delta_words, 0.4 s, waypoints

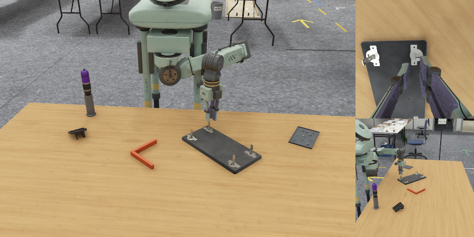R 133 703 1245, 0 100 0, 79 0 61, 18. Base. Camera 788, 0 50 87, 100 1 0

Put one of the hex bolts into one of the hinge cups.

R up 52 tipaway 0
